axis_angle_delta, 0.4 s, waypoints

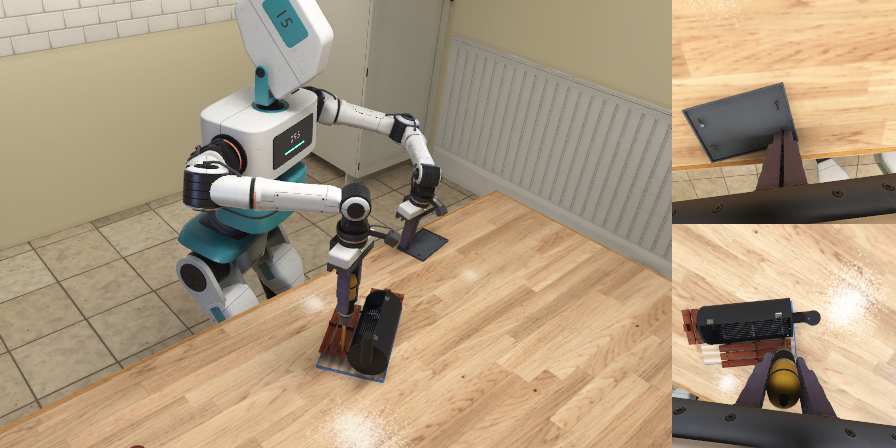R 502 -346 191, 1 0 -100, 0 -100 0, 36. L 442 171 17, -16 4 -99, -30 -95 1, 2. Base. Camera 935 -1310 1094, -37 75 -55, 88 48 6

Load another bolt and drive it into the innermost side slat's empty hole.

right position: 0.4 0.1 -0.1; rotation: -0.40 0.49 0.77 0.6; gripper: 2.6
left position: 0.0 0.0 -0.1; rotation: 0.67 0.17 0.72 0.7; gripper: 0.0
base: 0.0 0.0 0.0
